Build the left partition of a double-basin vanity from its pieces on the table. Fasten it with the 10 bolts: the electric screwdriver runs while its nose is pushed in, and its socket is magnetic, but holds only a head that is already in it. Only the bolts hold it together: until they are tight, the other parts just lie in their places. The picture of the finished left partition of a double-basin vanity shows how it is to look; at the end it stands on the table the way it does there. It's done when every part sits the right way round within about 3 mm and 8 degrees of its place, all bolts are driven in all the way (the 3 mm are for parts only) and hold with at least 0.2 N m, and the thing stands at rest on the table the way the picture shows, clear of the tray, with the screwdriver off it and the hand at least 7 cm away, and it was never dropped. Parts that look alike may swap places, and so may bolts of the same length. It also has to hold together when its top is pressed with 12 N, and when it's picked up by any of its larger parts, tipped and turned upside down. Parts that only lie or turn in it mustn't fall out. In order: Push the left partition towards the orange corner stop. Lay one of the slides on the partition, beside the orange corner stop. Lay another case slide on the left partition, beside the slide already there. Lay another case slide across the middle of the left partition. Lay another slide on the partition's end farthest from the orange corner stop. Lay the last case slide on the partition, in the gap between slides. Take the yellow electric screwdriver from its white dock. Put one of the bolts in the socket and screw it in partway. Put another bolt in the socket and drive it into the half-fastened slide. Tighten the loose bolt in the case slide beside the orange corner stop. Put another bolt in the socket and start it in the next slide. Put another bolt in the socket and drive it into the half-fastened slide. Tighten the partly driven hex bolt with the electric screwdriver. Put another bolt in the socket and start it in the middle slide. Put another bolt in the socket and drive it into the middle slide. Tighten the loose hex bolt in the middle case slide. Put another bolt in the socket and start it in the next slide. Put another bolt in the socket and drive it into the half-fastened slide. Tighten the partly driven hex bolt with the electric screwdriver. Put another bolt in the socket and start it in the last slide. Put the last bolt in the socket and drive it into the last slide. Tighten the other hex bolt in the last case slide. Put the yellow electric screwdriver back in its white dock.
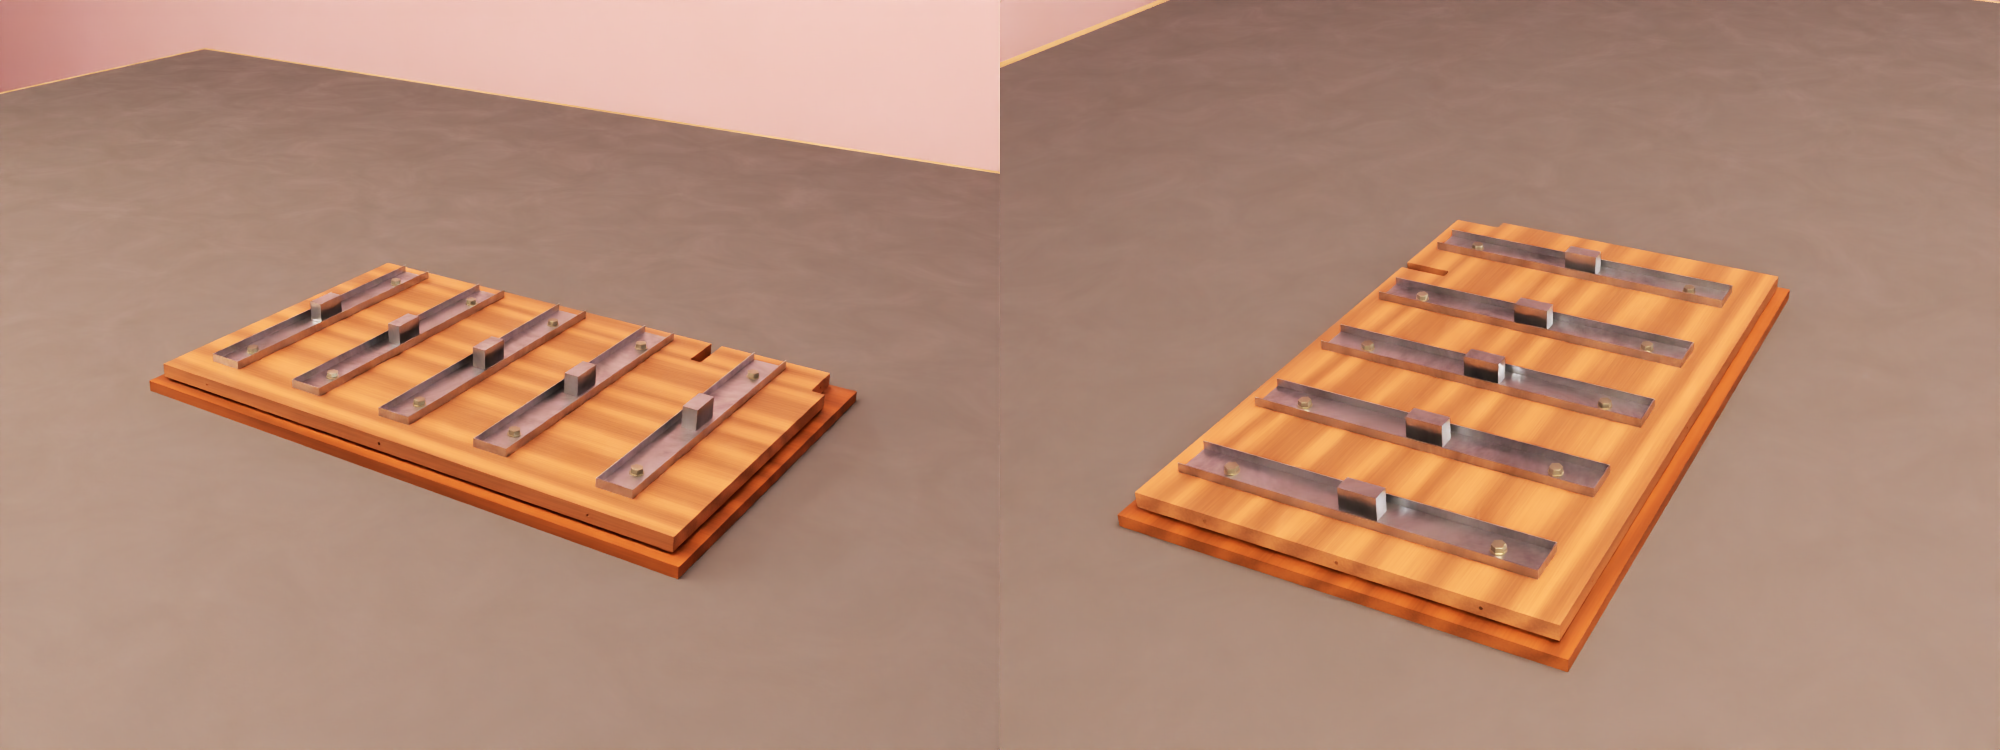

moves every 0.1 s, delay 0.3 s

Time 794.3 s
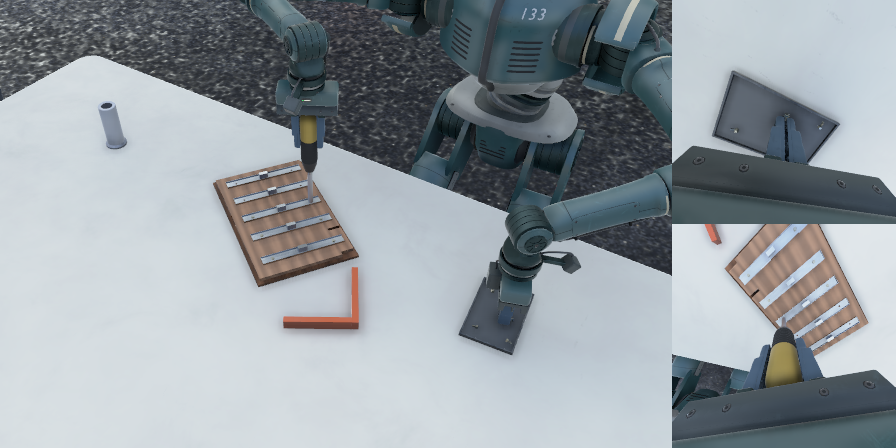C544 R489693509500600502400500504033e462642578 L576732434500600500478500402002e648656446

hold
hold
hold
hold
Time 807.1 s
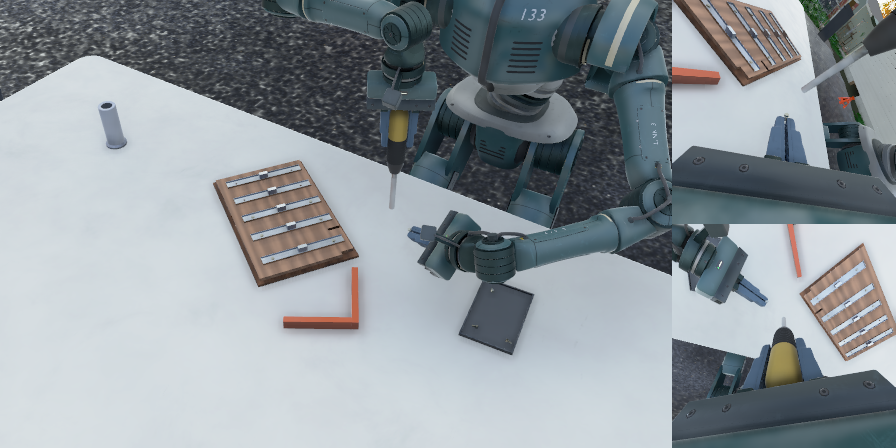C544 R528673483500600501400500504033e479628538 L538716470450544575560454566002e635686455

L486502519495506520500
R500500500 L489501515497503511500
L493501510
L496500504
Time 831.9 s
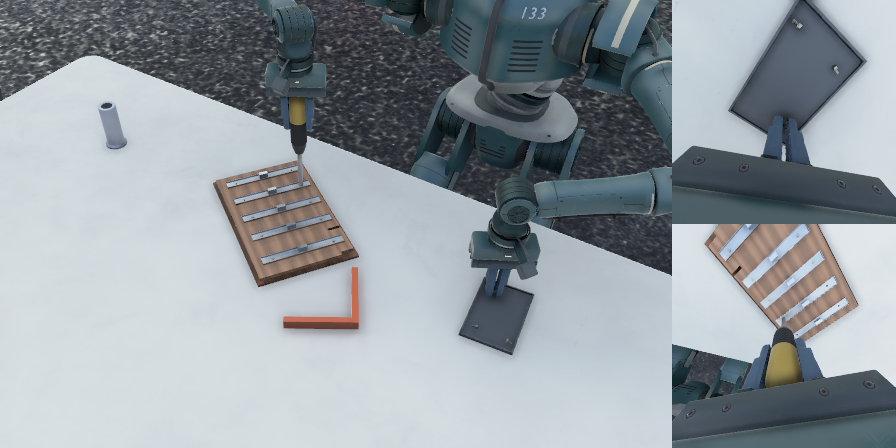C544 R483692522501600501400500504033e462644593 L575731449501600499400501504006e649663447

hold
hold
hold
hold
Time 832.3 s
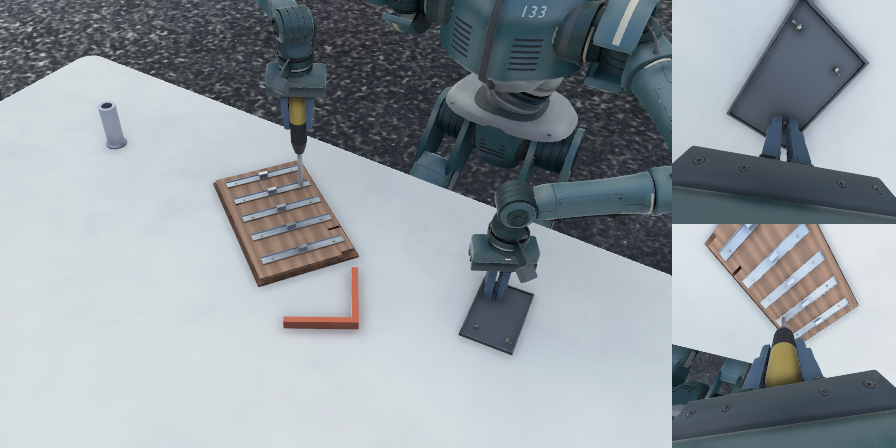C544 R483692522500600501400500504033e462643593 L575732448501600499400501504011e648662447

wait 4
L500500501
L500499502
L500500504
L500500504
L501501504
L501500504
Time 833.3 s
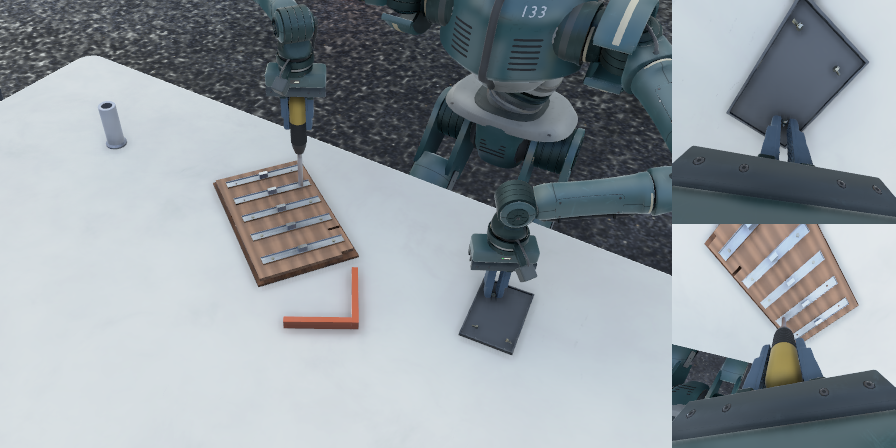C544 R483692522501600501400500504033e462643593 L575732449501600499400501504010e648662447

hold
L500500501
hold
hold
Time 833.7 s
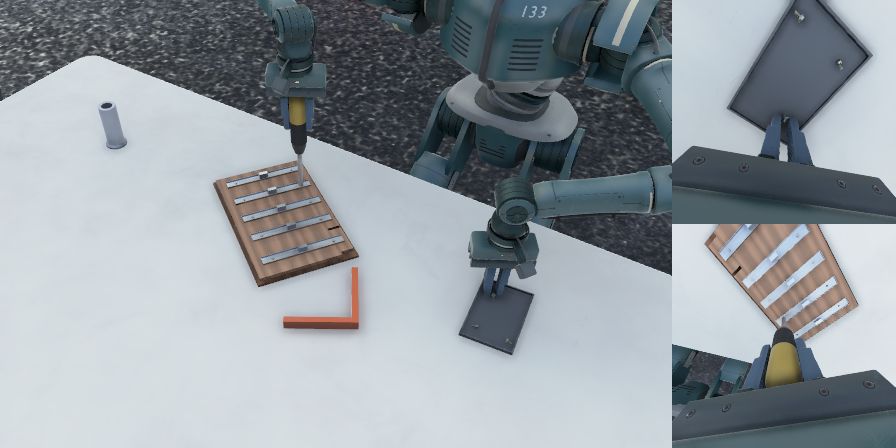C544 R483692522500600501400500504033e462643593 L575732450501600499400501504010e648662447

hold
hold
hold
hold
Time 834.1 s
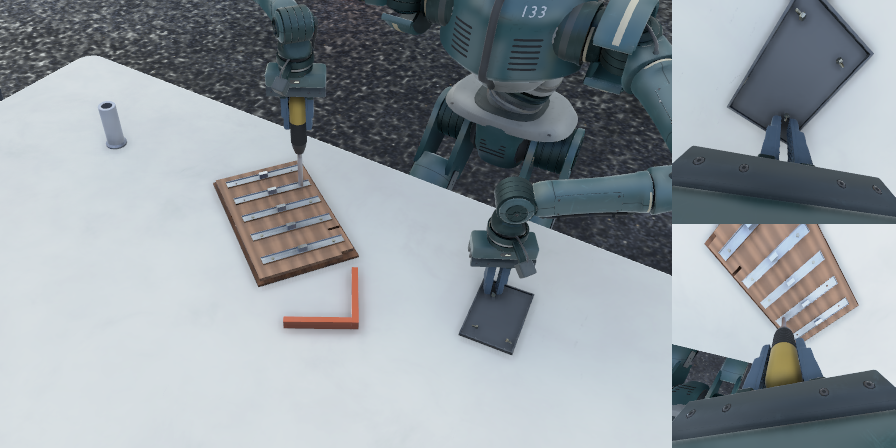C544 R483692522501600501400500504033e462643593 L575732451501600499400501504010e648662447

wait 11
R501499500500499500500
R501498500500498500500
R500498500500497500500
R500497500500497499500 L500500500
R500496500500498499500
R500496500500498500500
R500495500
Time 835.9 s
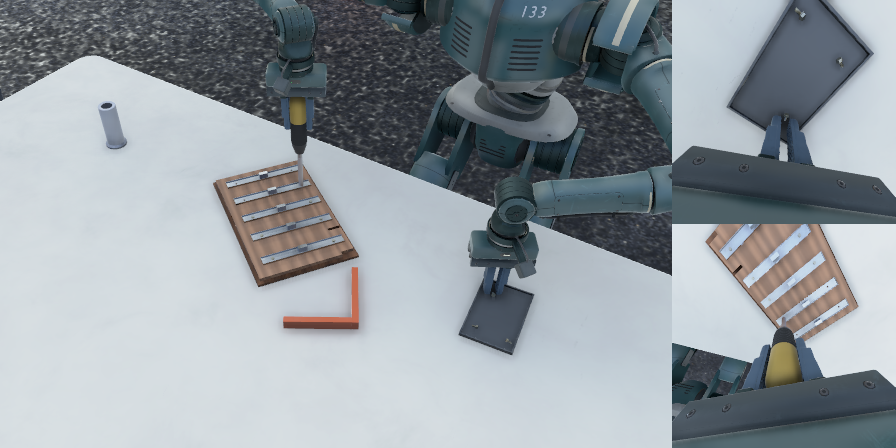C544 R483692522500600501400500501033e462643593 L575732451501600499400501504010e648662447

hold
hold
hold
hold
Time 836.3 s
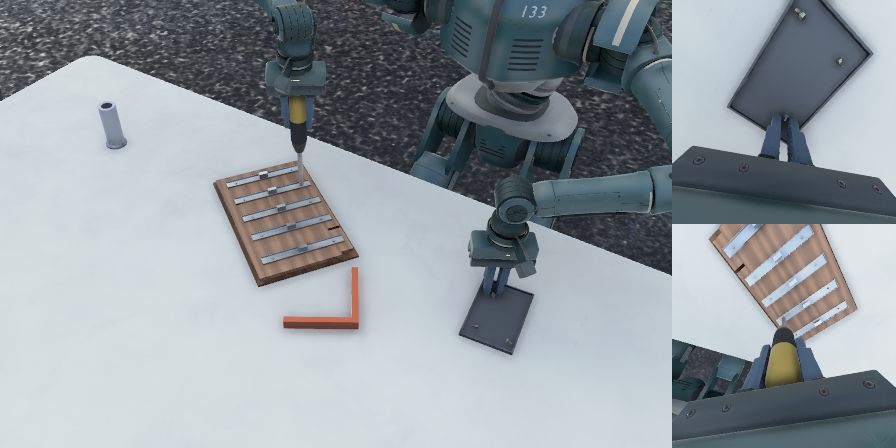C544 R483691522501600501400501498033e462642593 L575732451501600499400501504010e648662447

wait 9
R500498500
hold
hold
L500501500
L499501499
hold
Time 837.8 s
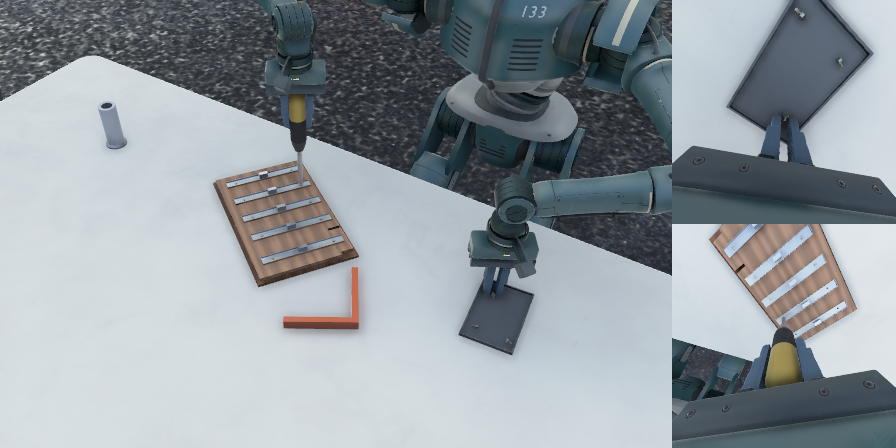C544 R483690522501600501400501499033e462642593 L575732451501600499400501504010e648662447

hold
L500501500500500500490
hold
hold
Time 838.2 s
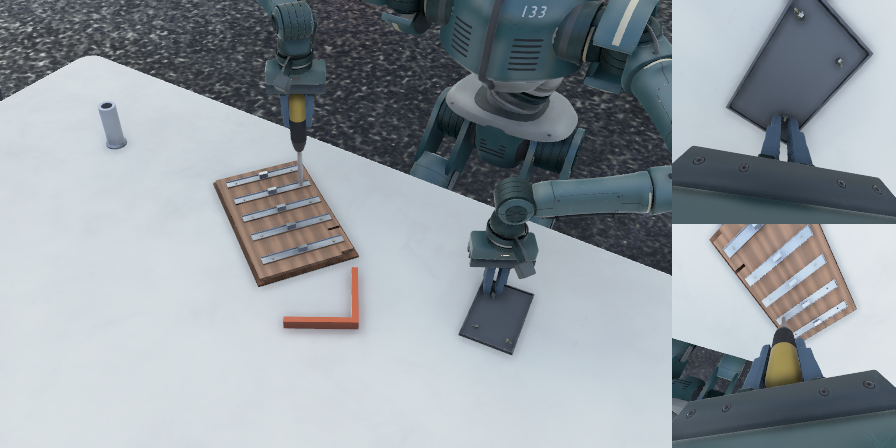C544 R483690522501600501400501499033e462642593 L575732451501600499400501504010e648662447

hold
hold
hold
hold
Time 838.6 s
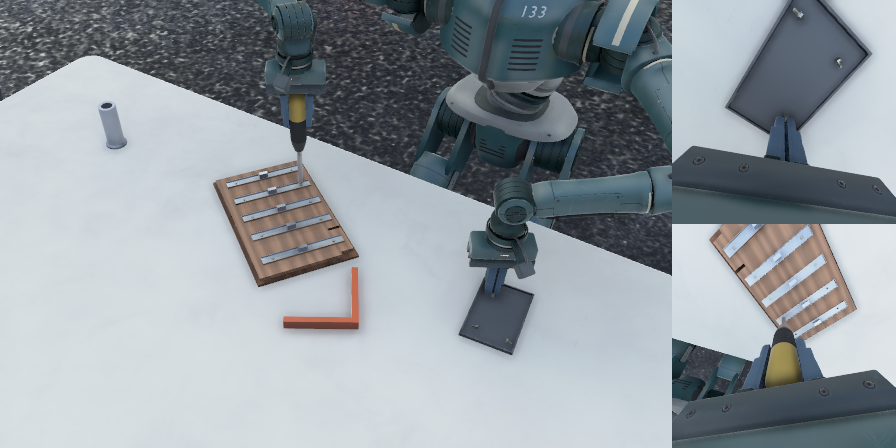C544 R483690522501600501400501499033e462642593 L575732450501600499400501504002e648662447

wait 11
R501498500 L500499500
R501495500 L501495499
R501490499 L499488500501502501500
R502484498 L495480504504508503500
R506480495 L489477508507517506500
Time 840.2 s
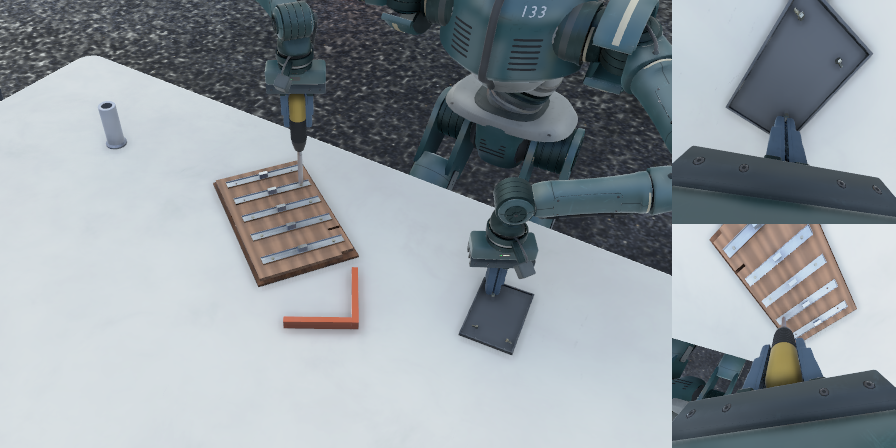C544 R483690522501600501400501499033e462642593 L575732451501600499400501504002e648662447

R513481489 L482481512511528510500
R520484483500501500500 L478487514513535514500
R523488479 L476492516513538518500
R524490478e502490470 L476494516511538521500
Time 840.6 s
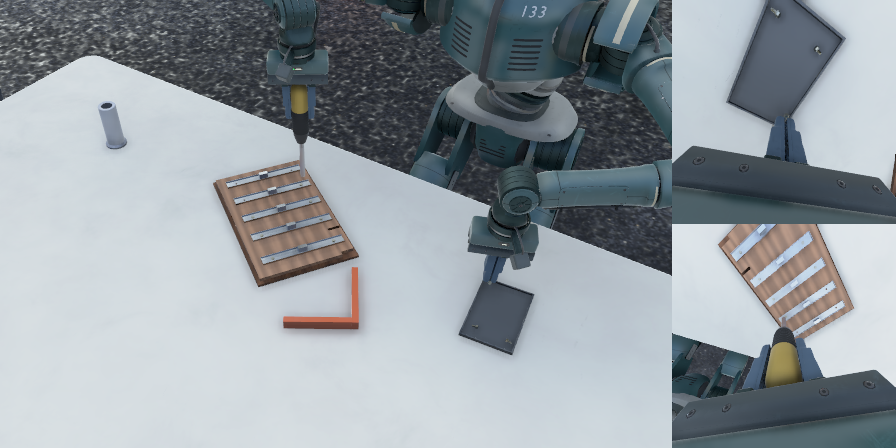C544 R485684521501600501400501499033e462641592 L572724452496600506402494521002e649660447

R525492478500501500500 L476494515509537523500
R526492479 L477494515508536525500
R526492478 L476494515507535527500
R525492478499501500500 L477496515505533529500
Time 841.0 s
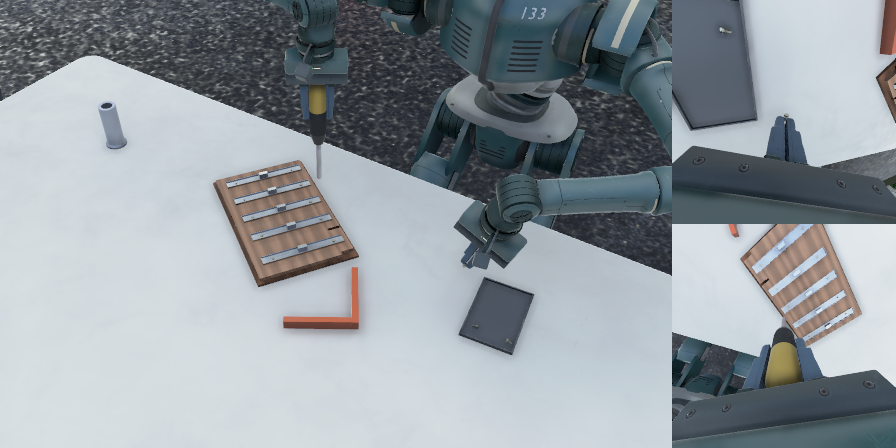C544 R494679512501600501400501500033e462637580 L562721459480593530432465564002e648663447

R525493478 L477496514504531531500
R525493478500501500500 L477496514503530533500
R525493479500501500500 L477497514501528535500
R524492479 L477497514500526537500
